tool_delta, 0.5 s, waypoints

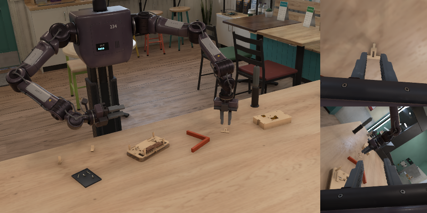R -213 702 1543, 91 0 41, 21 -86 -46, 38. L 277 853 1674, 0 100 0, 95 0 -33, 24. Base. Camera 1662, -2 41 91, 100 5 0

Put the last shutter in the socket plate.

R500500500500500500500 L500500536499499500500 B500500500
